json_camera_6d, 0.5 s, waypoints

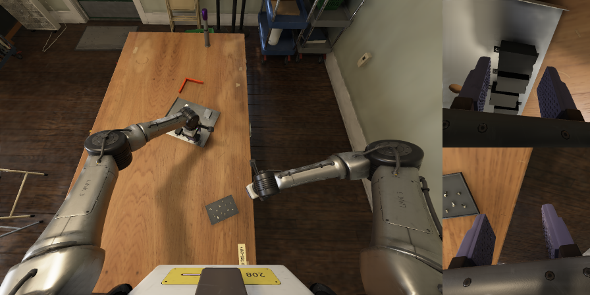R 152 187 653, 1 37 93, 91 -38 14, 56. L -148 -76 832, 0 36 93, -39 86 -33, 56. Base. Head 0 69. Camera 813, 0 -36 -93
{"right": {"position": [0.152, 0.187, 0.653], "rotation": [-0.407, -0.847, 0.340, 0.913, -0.381, 0.145], "gripper": 0.056}, "left": {"position": [-0.148, -0.076, 0.832], "rotation": [0.922, 0.360, -0.140, -0.386, 0.859, -0.335], "gripper": 0.056}, "base": [0.000, 0.000, 0.000], "head": [0.002, 1.200]}

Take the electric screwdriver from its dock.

{"right": {"position": [0.153, 0.162, 0.590], "rotation": [-0.408, -0.847, 0.340, 0.913, -0.382, 0.144], "gripper": 0.056}, "left": {"position": [-0.148, -0.100, 0.769], "rotation": [0.922, 0.360, -0.140, -0.386, 0.860, -0.335], "gripper": 0.056}, "base": [0.000, 0.000, 0.000], "head": [0.003, 1.200]}
